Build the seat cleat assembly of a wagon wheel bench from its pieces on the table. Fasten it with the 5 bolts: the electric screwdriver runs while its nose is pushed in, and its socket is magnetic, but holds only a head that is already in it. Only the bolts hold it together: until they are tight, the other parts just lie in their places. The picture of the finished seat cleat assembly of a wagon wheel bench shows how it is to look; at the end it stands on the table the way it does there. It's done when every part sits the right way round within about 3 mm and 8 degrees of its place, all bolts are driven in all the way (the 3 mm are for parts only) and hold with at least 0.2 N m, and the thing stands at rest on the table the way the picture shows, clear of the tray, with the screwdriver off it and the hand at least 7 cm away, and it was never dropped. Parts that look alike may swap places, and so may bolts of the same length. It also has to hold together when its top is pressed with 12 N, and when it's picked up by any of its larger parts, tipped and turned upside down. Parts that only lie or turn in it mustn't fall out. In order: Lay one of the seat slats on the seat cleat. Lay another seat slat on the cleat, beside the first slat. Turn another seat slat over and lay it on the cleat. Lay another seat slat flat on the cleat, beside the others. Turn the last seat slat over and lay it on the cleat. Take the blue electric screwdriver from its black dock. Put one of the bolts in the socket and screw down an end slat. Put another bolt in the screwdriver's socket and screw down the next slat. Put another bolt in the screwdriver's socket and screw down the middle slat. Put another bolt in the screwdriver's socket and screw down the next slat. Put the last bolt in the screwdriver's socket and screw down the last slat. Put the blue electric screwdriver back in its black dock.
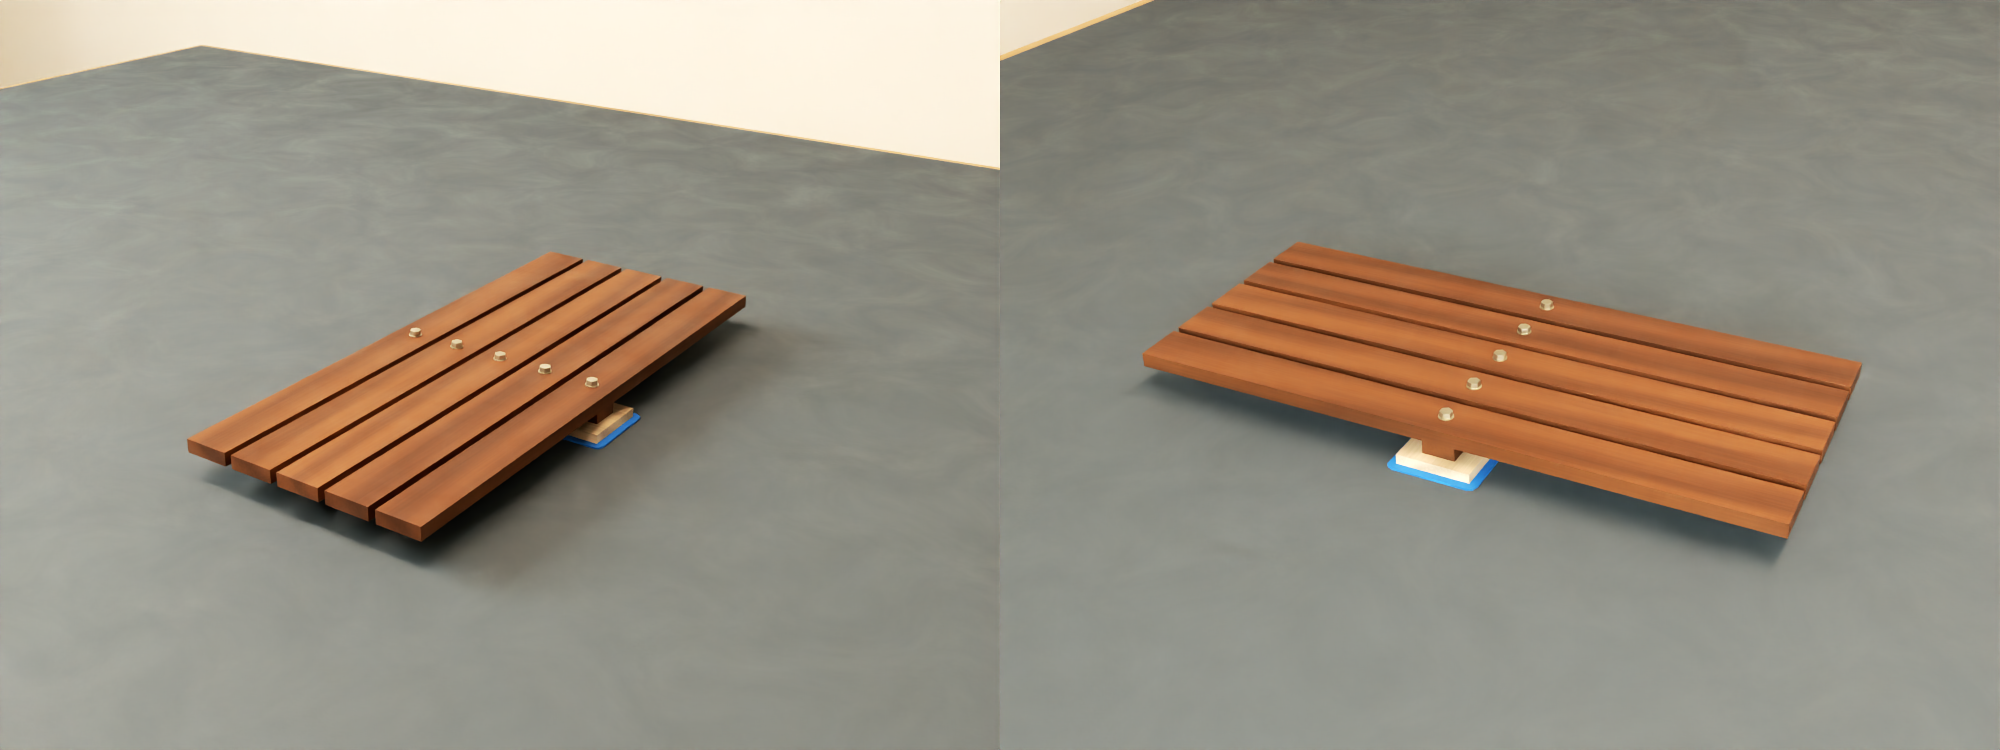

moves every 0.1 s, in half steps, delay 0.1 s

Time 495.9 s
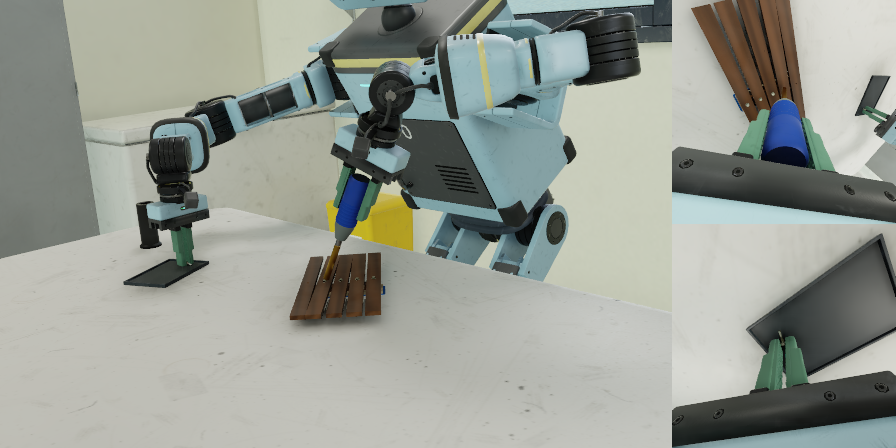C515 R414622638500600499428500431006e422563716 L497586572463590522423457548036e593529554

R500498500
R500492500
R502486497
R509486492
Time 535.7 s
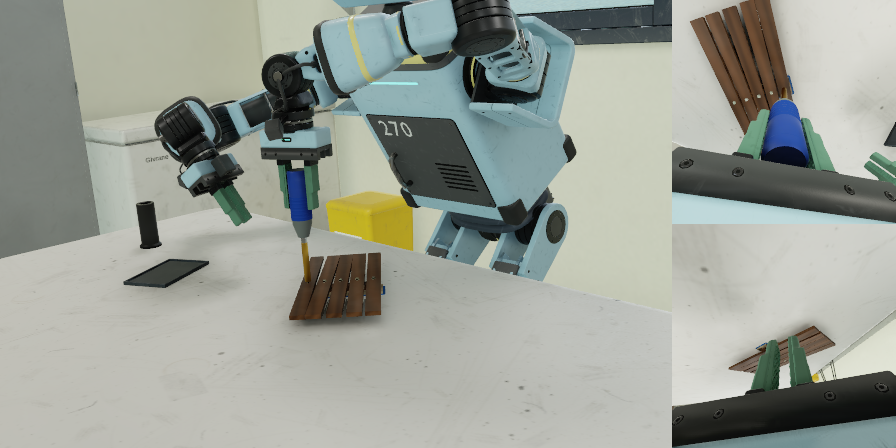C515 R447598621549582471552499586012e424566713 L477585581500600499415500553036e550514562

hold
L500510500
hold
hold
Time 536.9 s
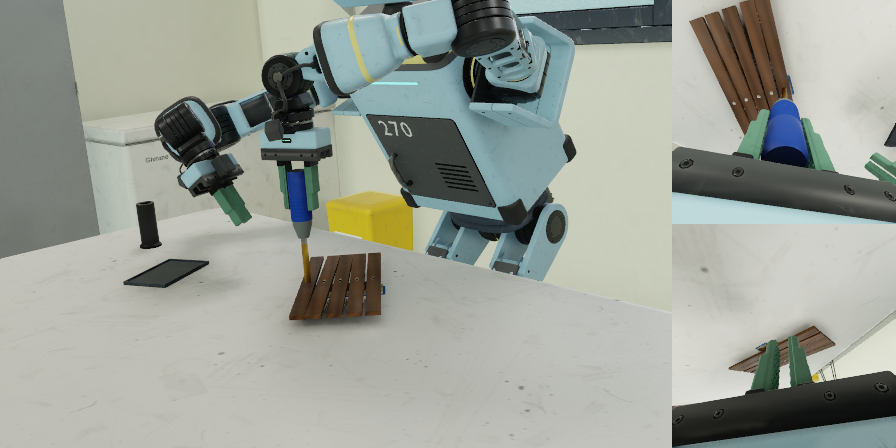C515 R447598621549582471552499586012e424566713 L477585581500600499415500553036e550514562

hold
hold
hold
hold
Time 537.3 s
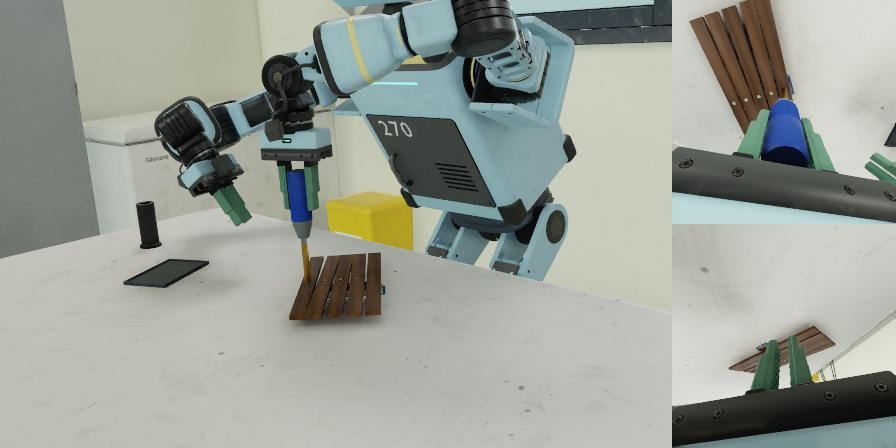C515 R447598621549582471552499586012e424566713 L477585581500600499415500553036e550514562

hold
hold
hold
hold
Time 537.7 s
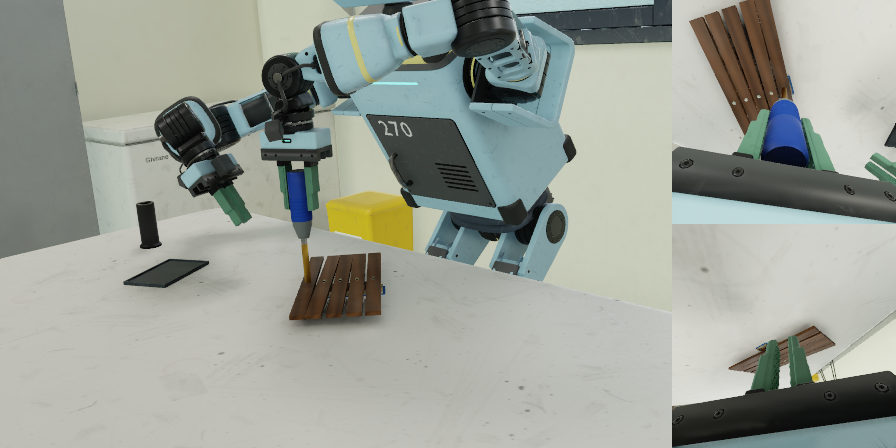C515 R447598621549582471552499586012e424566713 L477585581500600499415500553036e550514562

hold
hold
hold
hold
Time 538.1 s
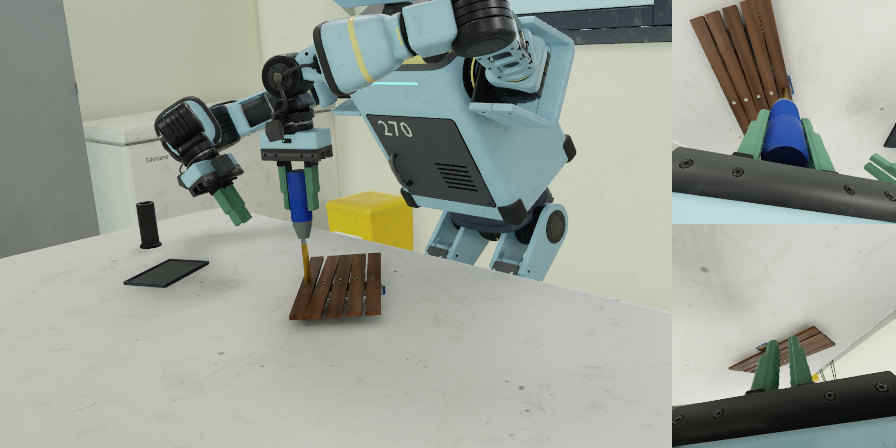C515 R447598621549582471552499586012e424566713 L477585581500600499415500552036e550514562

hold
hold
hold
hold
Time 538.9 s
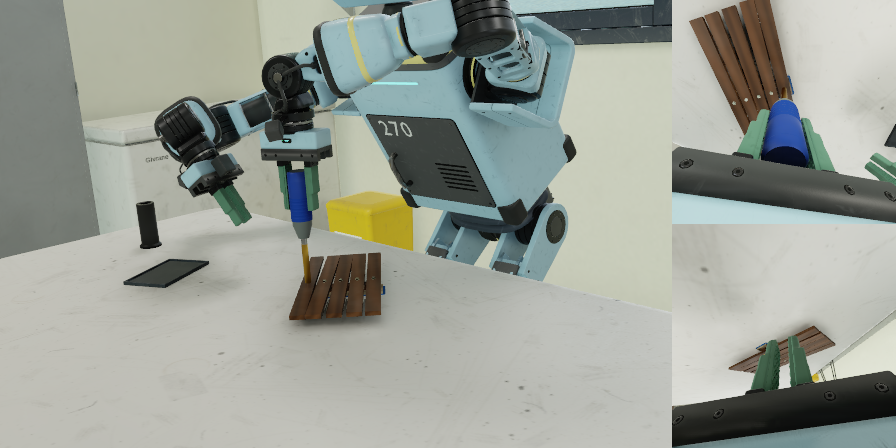C515 R447598621549582471552499586012e424566713 L477585581500600499415500553036e550514562

hold
hold
hold
hold
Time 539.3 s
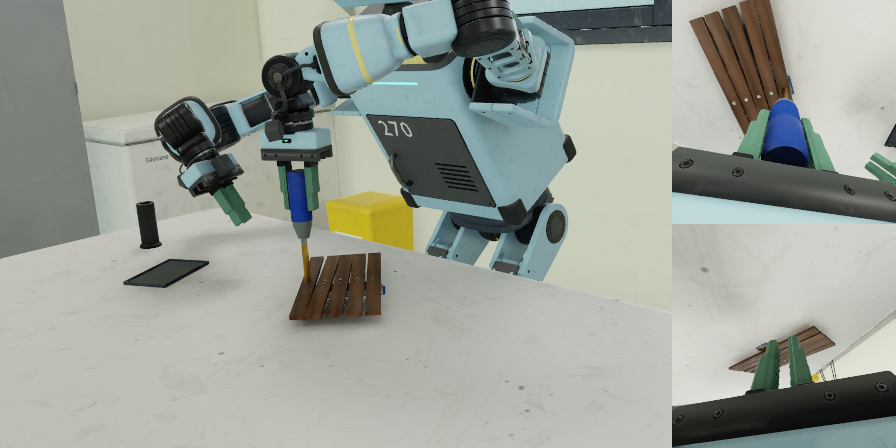C515 R447598621549582471552499586012e424566713 L477585581500600499415500553036e550514562

hold
hold
hold
hold
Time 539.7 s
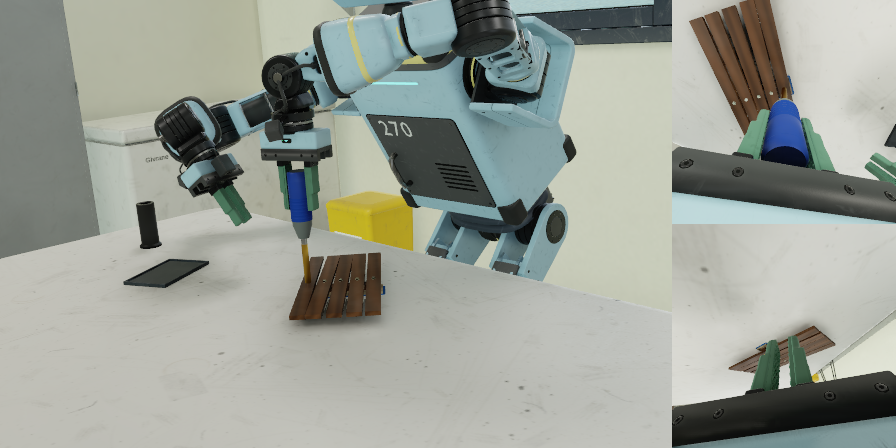C515 R447598621549582471552499586012e424566713 L477585581500600499415500553036e550514562

hold
hold
L500502500
L504498495502500504500
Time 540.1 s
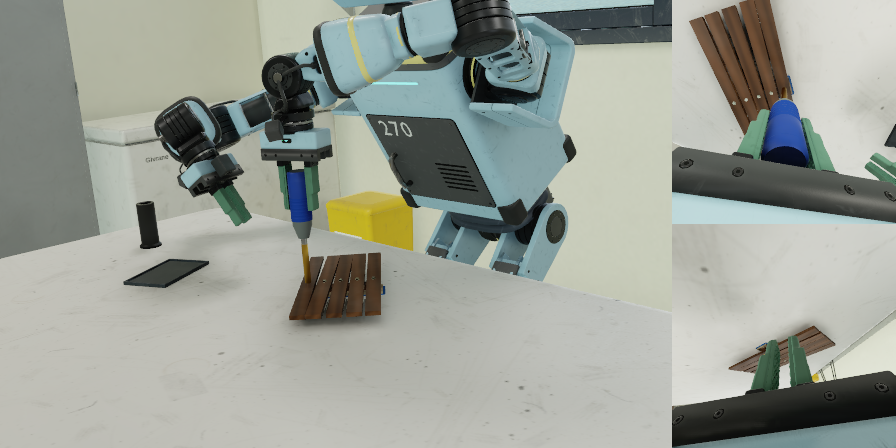C515 R447598621549582471552499586012e424566713 L477585581500600499415500553036e550514562

L516500490510500516500
L526504483517500526500
L535506479520500533500
L537508479520500533500
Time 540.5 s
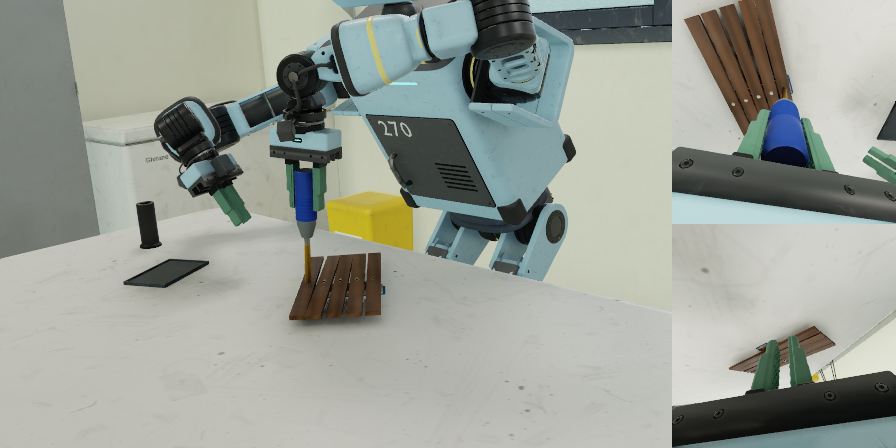C515 R447599621549582471552499586012e424566713 L480585579490599506415488552036e560517558

L533510480519500530500
L528510484516500525500e580532489
L517506491511500519500
L512500494507500511500
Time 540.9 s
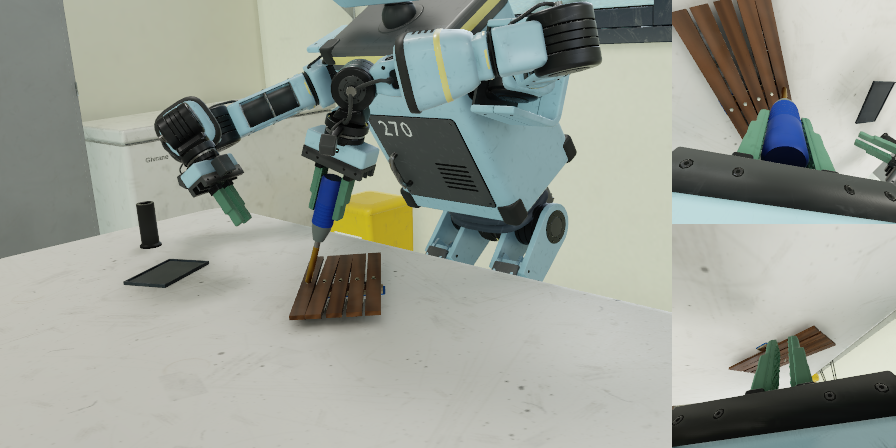C515 R447598621549582471552499586012e424566713 L487586574468593519421463549036e581525553

L507494498
L504492498
hold
hold
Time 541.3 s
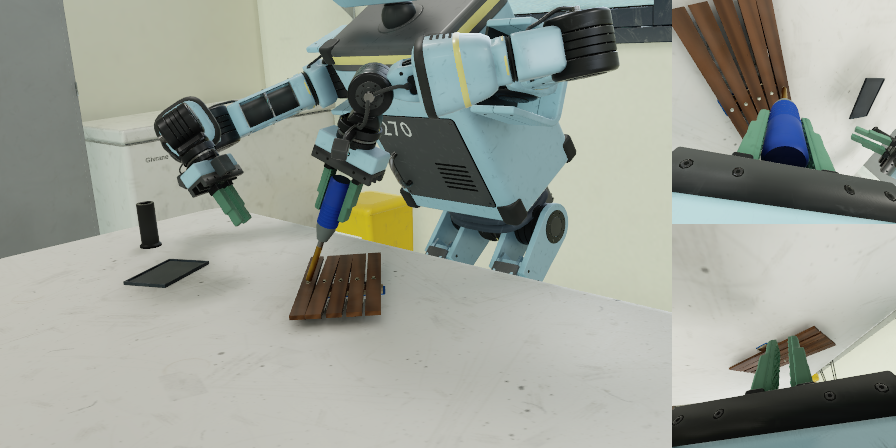C515 R447599621549582471552499586012e424566713 L489586574463591522423458548036e585527553

L500498500
hold
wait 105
L500492500
L498484503
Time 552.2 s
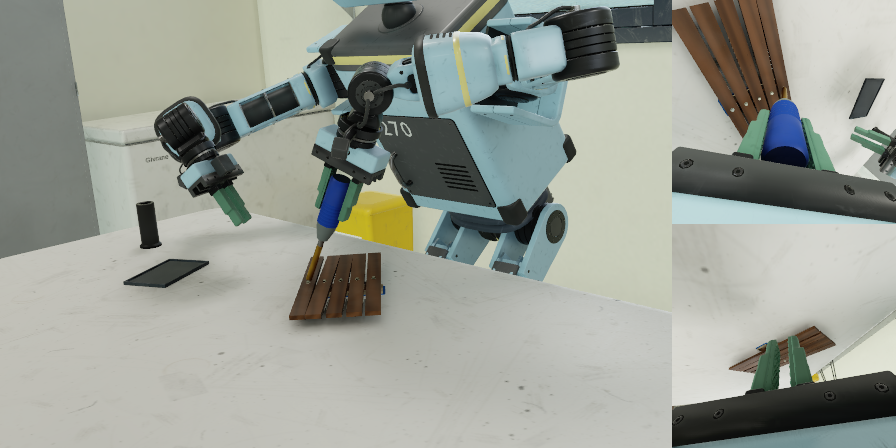C515 R447599621549582471552499586012e424566713 L489586573464591522423458548036e585527553

L488474509497502498500
L475468516495506496500
L455462525492508494500
L437458534489510491500e409456515
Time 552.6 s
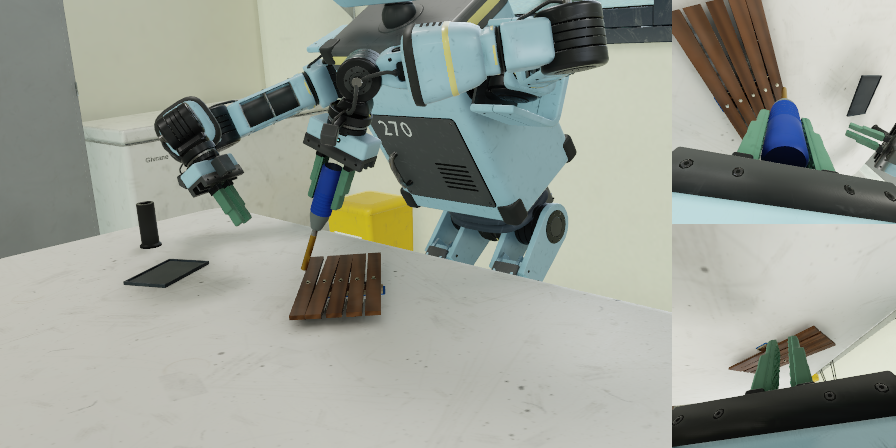C515 R447599621549582471552499586012e424566713 L486581576466592520423461551036e582524554

L424458542487512487500
L417460547486514486500
L418466545487514487500e386464545
L422468543486514489500
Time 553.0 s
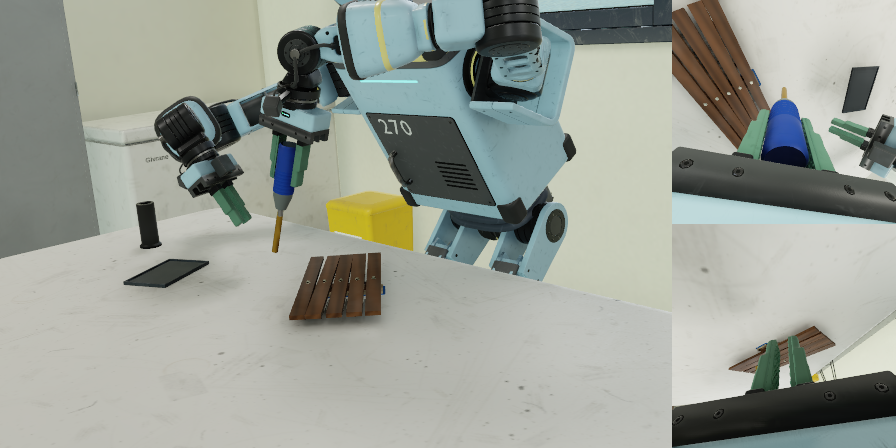C515 R447599621549582472552499586012e425565713 L471573584476596515425472560036e560515558

L422466543487514487500
L419464548487514487500
L417464547488516486500
L418466545488516486500e397492595
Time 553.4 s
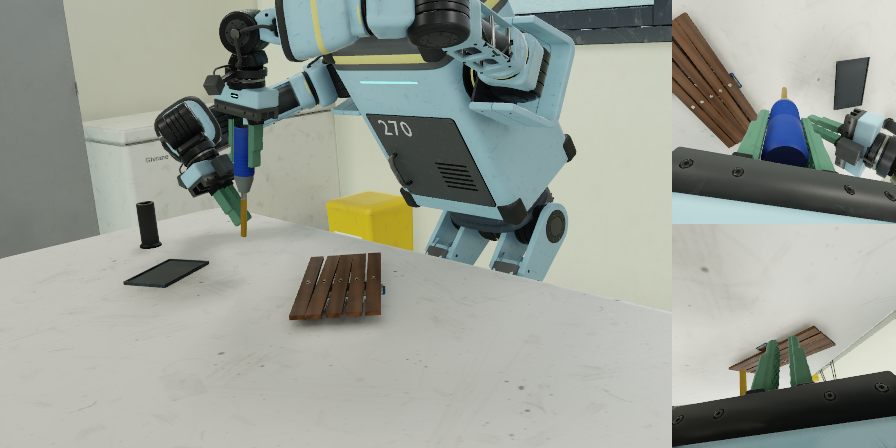C515 R447599621549582472552499586012e424565713 L452565594488599507431487571036e536510571

L428468540490514487500
L438470533490510490500
L456478524492508494500
L472486513495504496500
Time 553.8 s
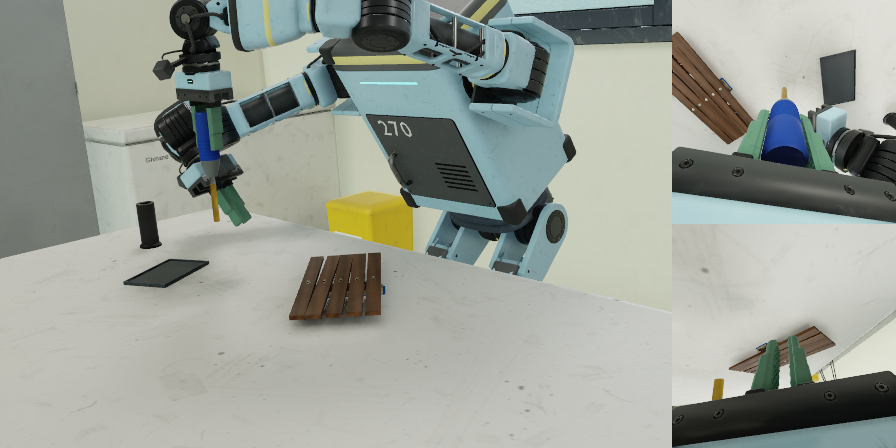C515 R447599621549582471552499586012e424566713 L437559603498600500437499578036e516510591

L486494504498502499500
L496498502
hold
hold
hold
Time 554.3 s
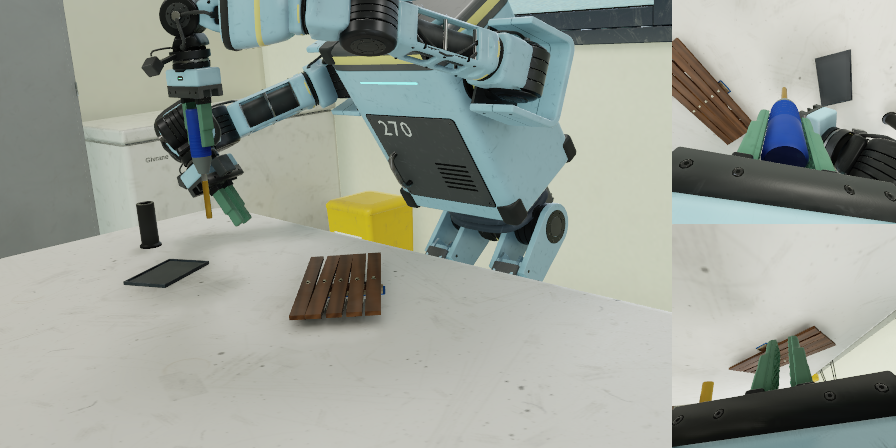C515 R447599621549582471552499586012e424566713 L435558604500600499438500579036e511512598

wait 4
B500497500
B499494500
B498490500
B498487500
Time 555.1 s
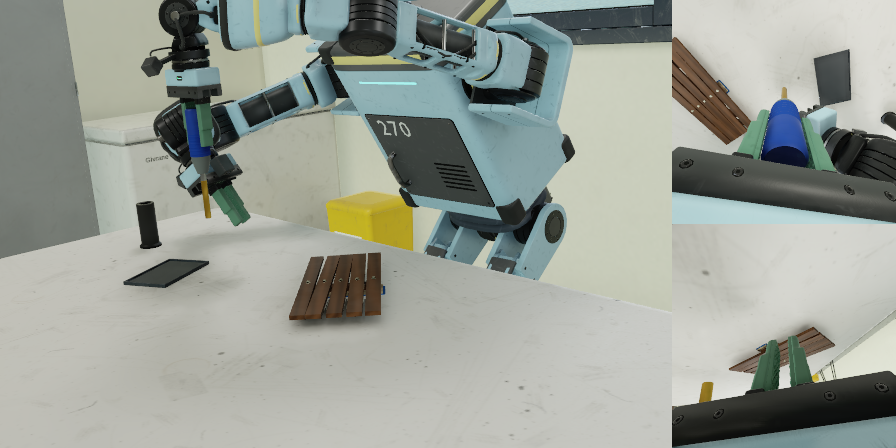C515 R446599622549582472552499586012e424566714 L434558605499600499438500579036e511512599

B498483500
B497480500
B497477500
B497475500
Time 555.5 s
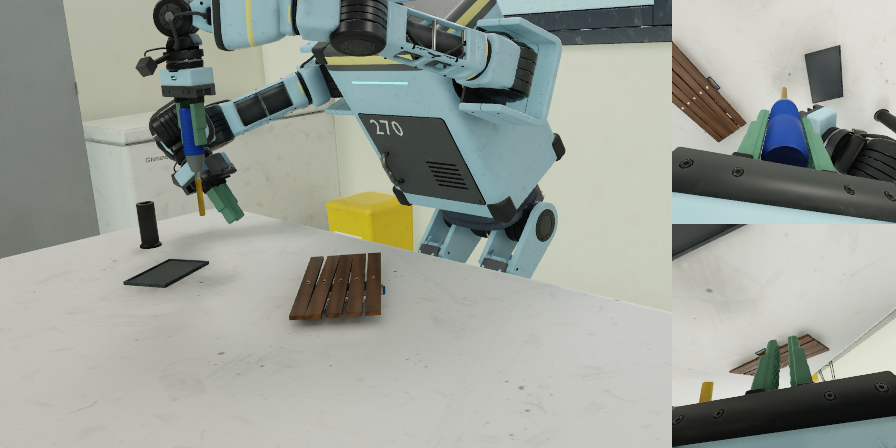C515 R442599629549582472552499586012e420566720 L430558612499600499438500579036e507512605

B496472500
B495469499
B495467499
B495466500
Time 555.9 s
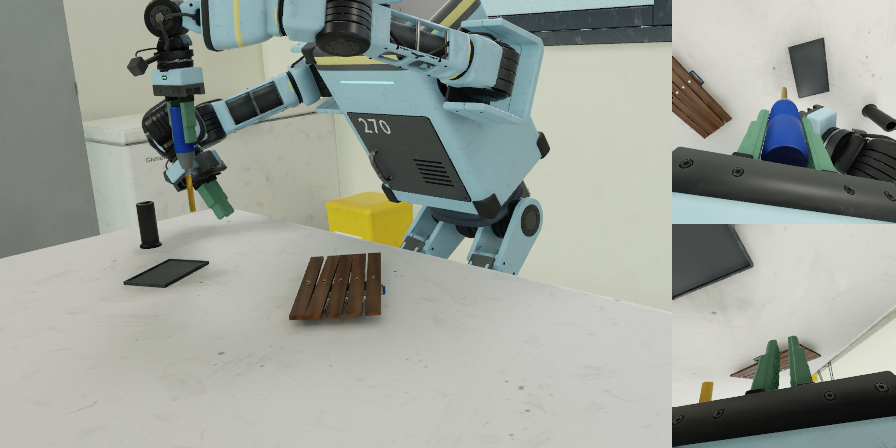C515 R436599640549582471552499586012e414566730 L423558623499600499438500579036e501512616

B495464500
B495462500
B495462500
B495461500
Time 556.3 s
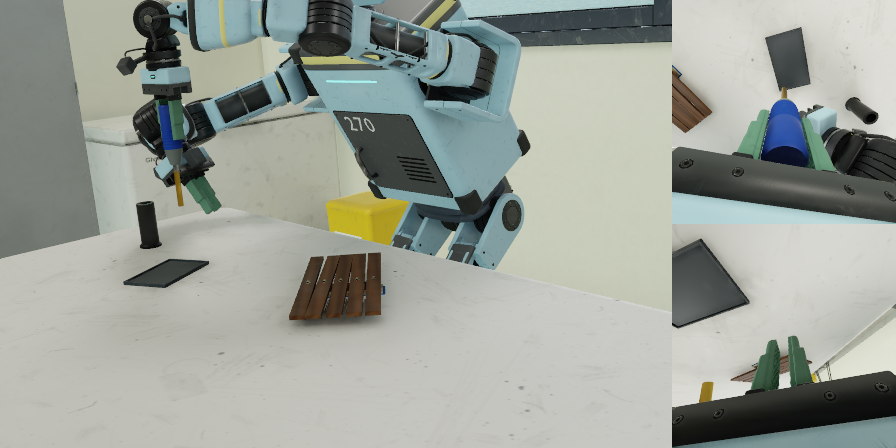C515 R427599653549582471552499586012e406566744 L415558636499600499438500579036e493512629

B495460500
B494460500
B494461499
B495461499
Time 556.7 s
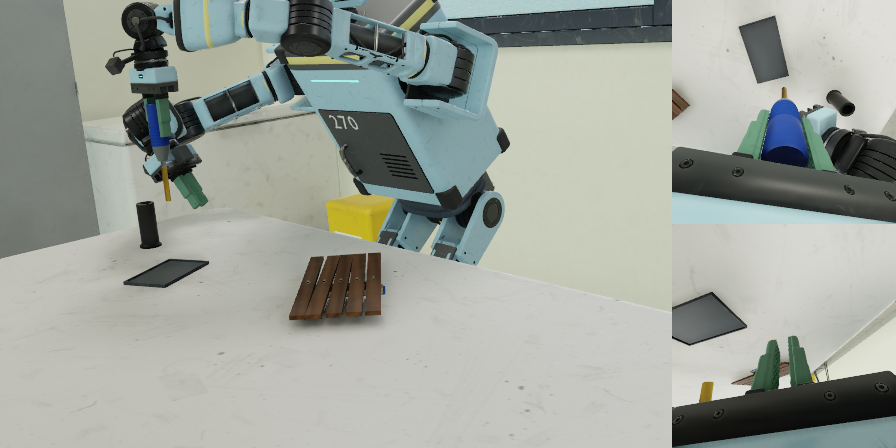C515 R418599668549582471552499586012e397566758 L406558651500600499438500579036e484512644

B495462500
B495464500
B495466500
B495468500
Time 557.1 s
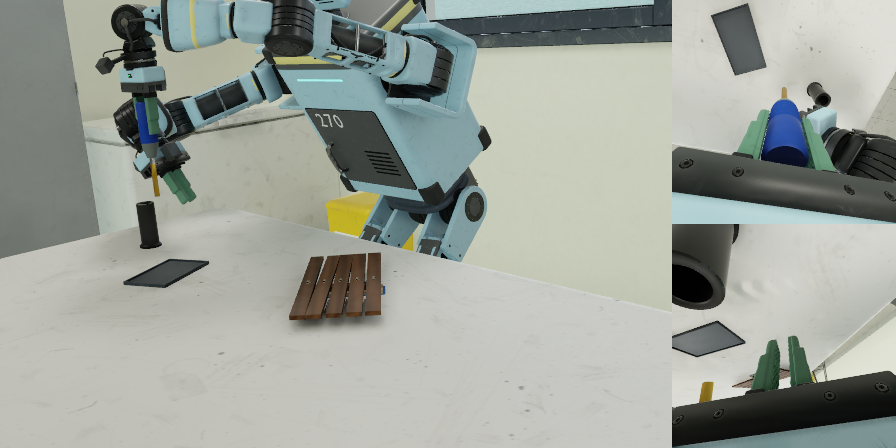C515 R410599682549582471552499585012e389566773 L398558665500600499439500579036e476512658

B496470500
B496473499
B497475500
B497478500
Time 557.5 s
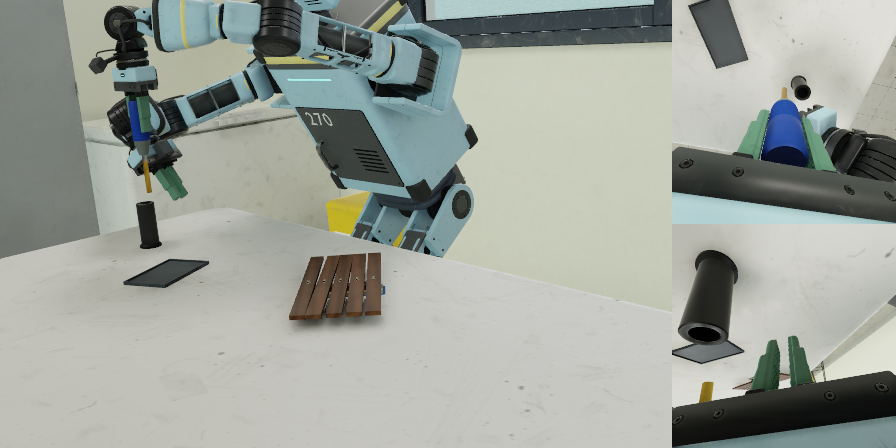C515 R403599693549582471552499585012e382566784 L391558676500600499439500579036e469512669

B497480500
B498484500
B498488500
B499491500
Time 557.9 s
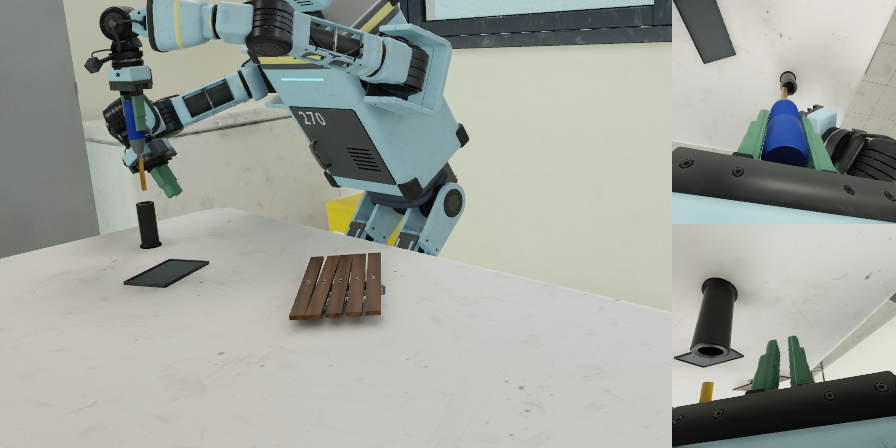C515 R399599700549582471552499585012e378566792 L387558683500600499439501579036e464512677

B499494500
hold
hold
hold
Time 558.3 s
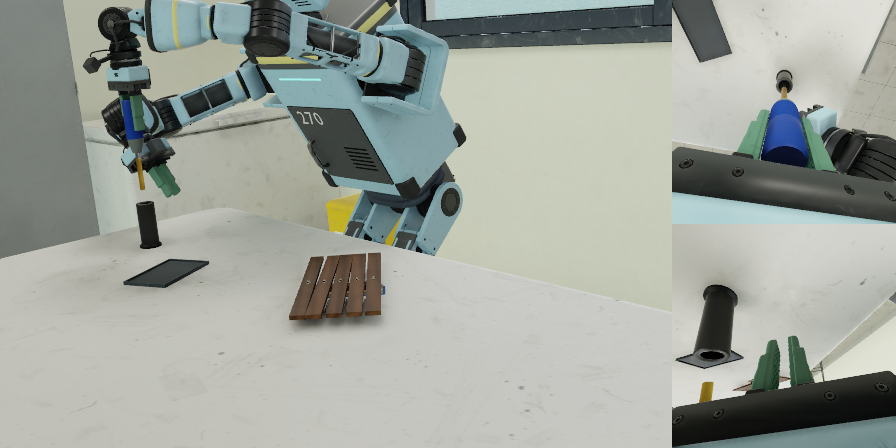C515 R398599702549582471552499585012e376566794 L386558685500600499439500579036e463512679

hold
hold
hold
hold
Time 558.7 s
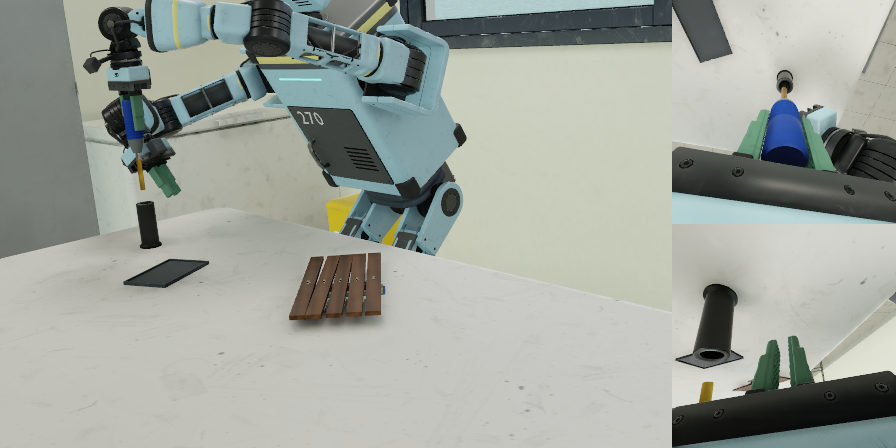C515 R399599702549582471552499585012e377566794 L386558685499600499439500579036e463512679

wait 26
L500500500
L500508500
L500518500
L500530500
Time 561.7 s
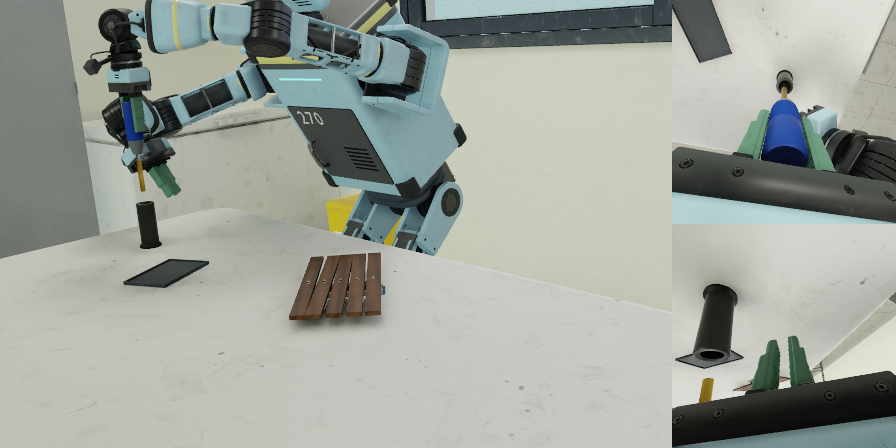C515 R399599702549582471552499585012e376566794 L386560685499600499439500579036e463512679

L500540500
L501550498
L503556500
L502558501
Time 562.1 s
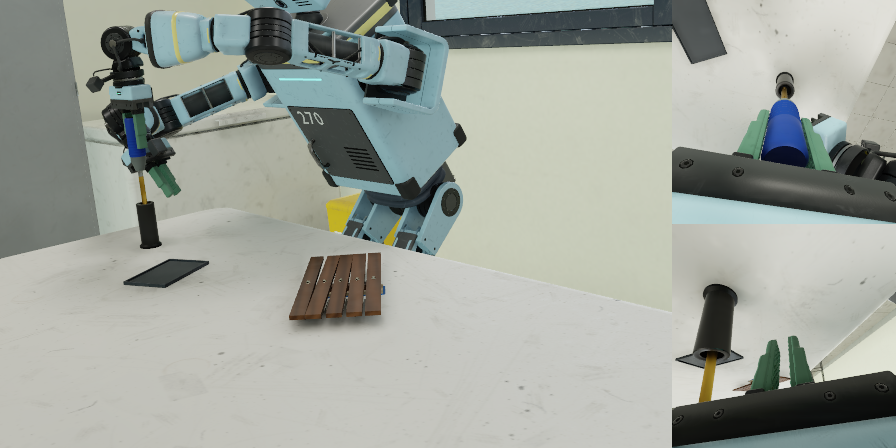C515 R399599702549582471552499585012e376566794 L386569685500600499439500579036e463516676

L502558501e500522490
L500558500
L500552500
L498538499
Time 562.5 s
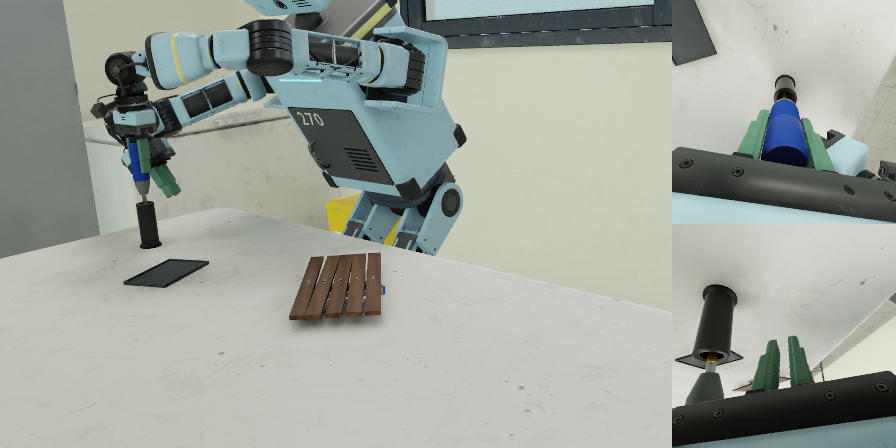C515 R399599702549582471552499585012e376566794 L387582685500600499439500579036e463522673

L500524500
L500514500
L500510500
L500508500
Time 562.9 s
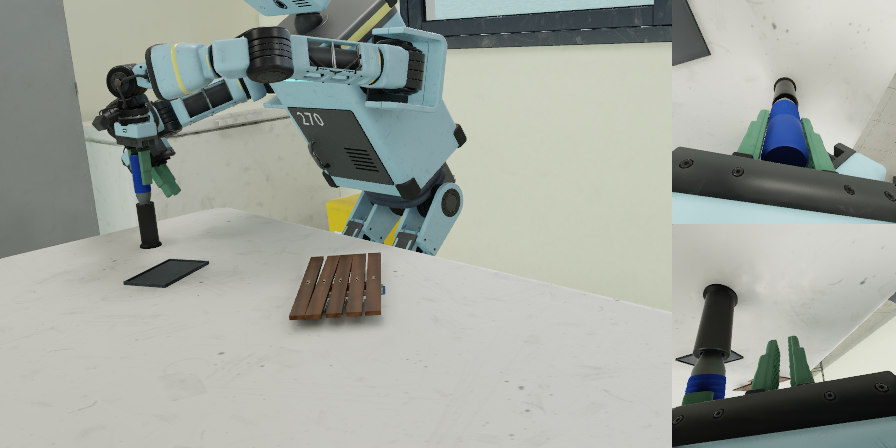C515 R399599702549582471552499585012e376566794 L386588685499600499439500579036e462525673

L500506500500500500500
hold
hold
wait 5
L501502498500500500526
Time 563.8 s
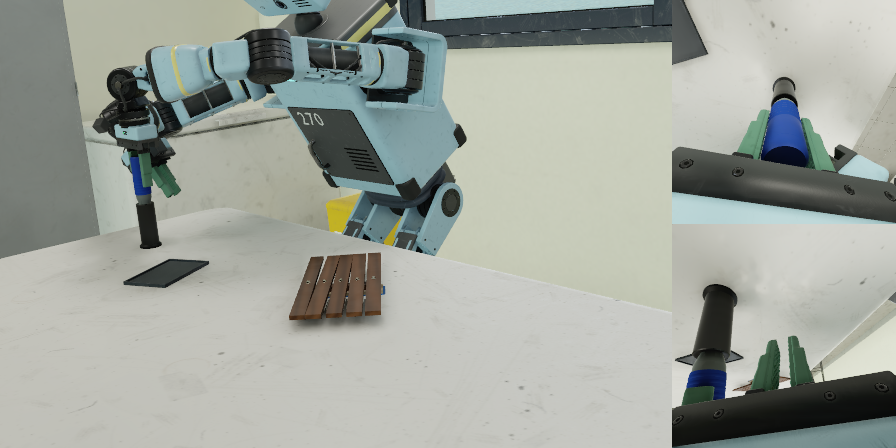C515 R399599702549582471552499585012e376566794 L386589685499600500439500579036e462526672

hold
hold
hold
hold
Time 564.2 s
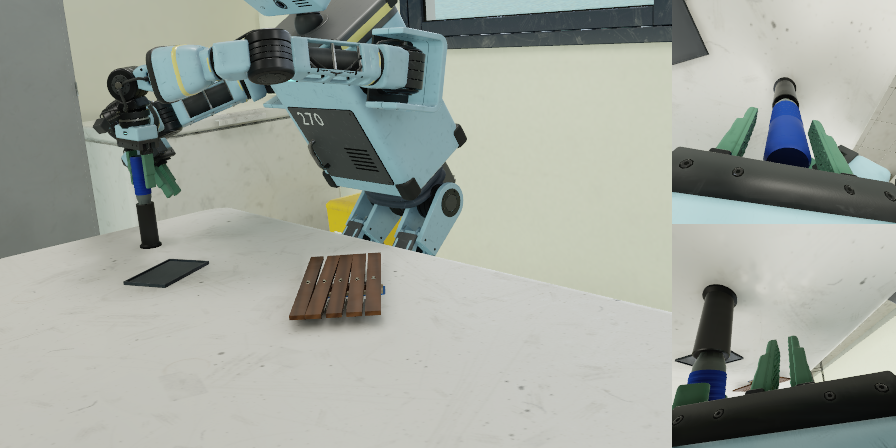C515 R399599702549582472552499585012e376566794 L387589685499600500439499579062e463526672

hold
hold
L500492500
L500480500e501482506
L500454500
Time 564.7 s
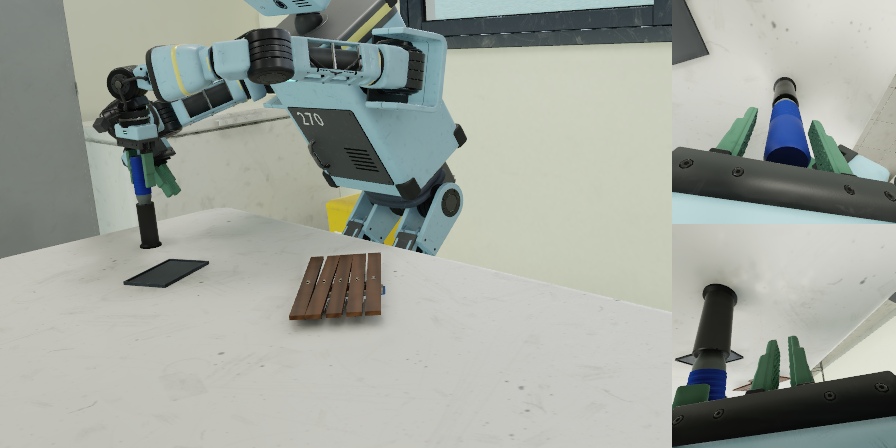C515 R399598702549582471552499585012e376566794 L387588685499600500439500579062e463526672

L498430499
L498416499
L498414499
L500430500
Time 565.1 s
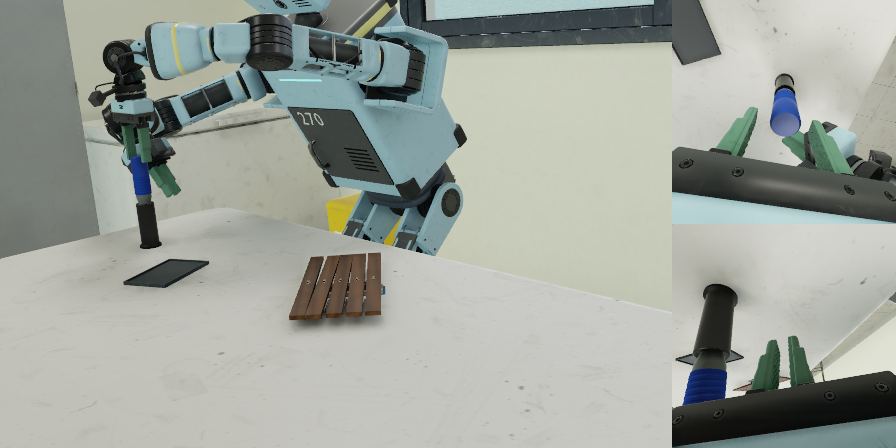C515 R399599702549582471552499585012e376566794 L386573685499600500439499579062e463519674

L500452500
L499476502
hold
hold
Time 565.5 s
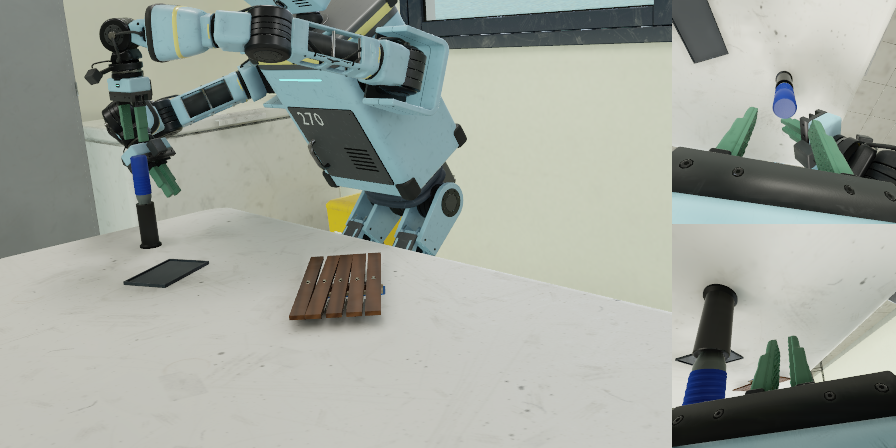C515 R399599702549582471552499585012e376566794 L386564685499600500439500579062e463515677

L500500500
hold
hold
hold
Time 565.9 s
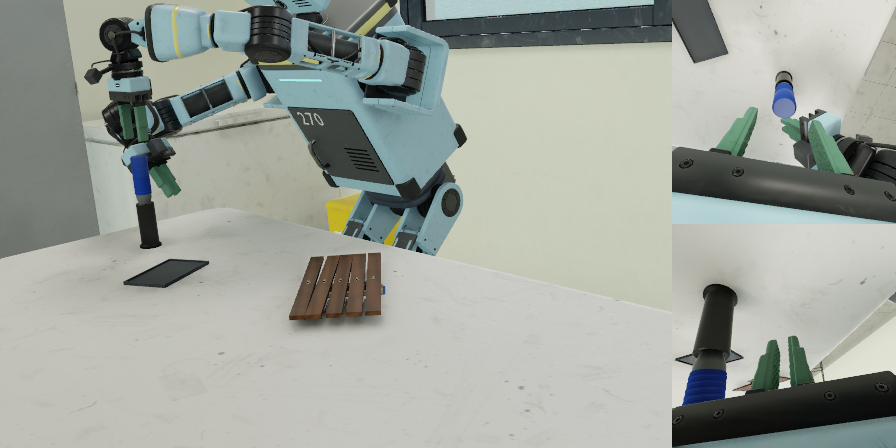C515 R399599702549582471552499585012e376566794 L386564685499600500439500579062e463515677

hold
hold
hold
hold
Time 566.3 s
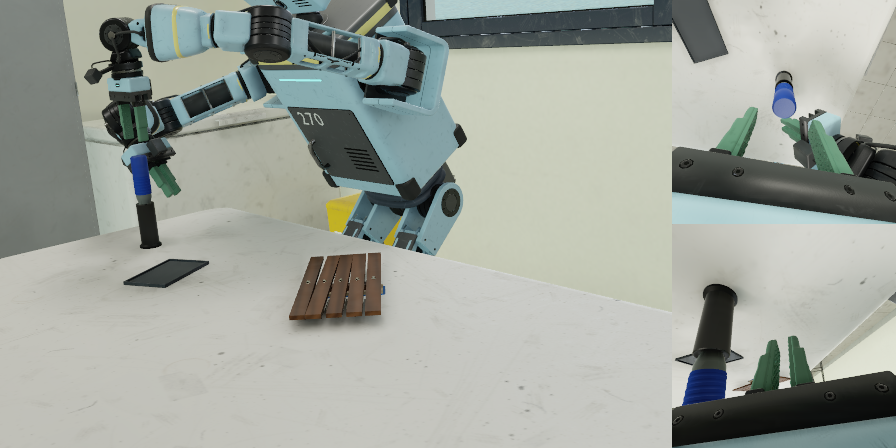C515 R399599702549582471552499585012e376566794 L386564685499600500439500579062e463515677

done
